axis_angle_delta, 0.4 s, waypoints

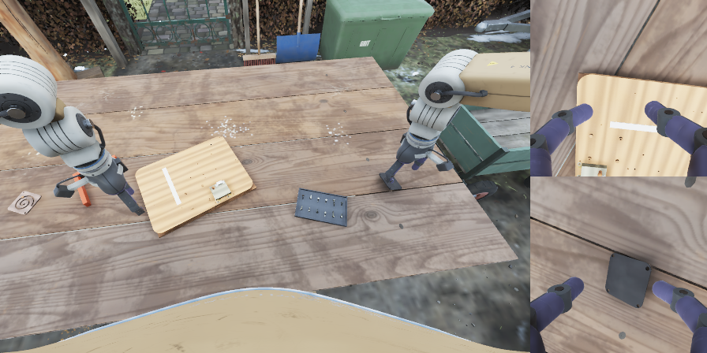R 445 -396 80, 0 -24 -97, -42 88 -22, 65, tips 0 -41 146, 0 40 146. L 342 322 116, -1 0 -100, 76 64 -1, 49, tips 0 33 146, 0 -32 147. Base. Head 0 57. Camera 91 0 611, 54 0 -84, 0 -100 0

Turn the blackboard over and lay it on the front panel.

right position: -0.3 3.5 -1.5; rotation: -0.92 -0.35 -0.16 21.3; gripper: 3.4; thumb: 0.0 1.6 0.0; index: 0.0 -1.8 0.0
left position: 0.0 0.0 0.0; rotation: -0.99 -0.13 -0.04 0.1; gripper: 5.0; thumb: 0.0 0.1 0.0; index: 0.0 0.0 0.0
base: 0.0 0.0 0.0
